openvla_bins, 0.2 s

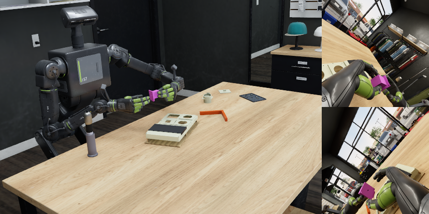R -86 -46 1872, 86 -27 43, 49 23 -84, 60, tips 15 9 124, 23 84 125, 7 84 125, -10 40 66, -21 39 59. L -16 -69 1907, -85 28 -46, -52 -22 83, 22, tips 15 -28 124, 24 -65 125, 6 -65 125, -10 -43 56, -22 -42 51. Base. Camera 731, -6 -94 -32

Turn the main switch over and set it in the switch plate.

135 125 131 128 129 126 159 128 128 128 128 128 128 128 128 128 128 128 128 128 128 128 128 128 128 128 128 128 21 128 128 128 128 128 128 128 128 128 128 128 128 128 128 128 128 128 128
